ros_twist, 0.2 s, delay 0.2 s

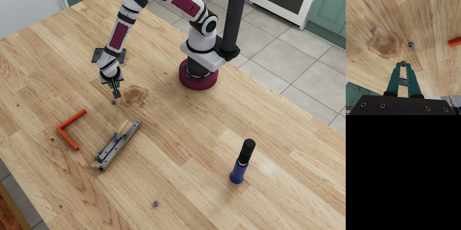R 331 -151 75, -22 -39 -89, 87 -50 0, 15. Camera 710 585 940, -41 -43 -80, -72 69 0

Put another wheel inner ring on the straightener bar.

twist: {linear: {x: 0.141, y: 0.182, z: 0.004}, angular: {x: 0.00, y: 0.00, z: 0.00}}
gripper: {position: 0.009}
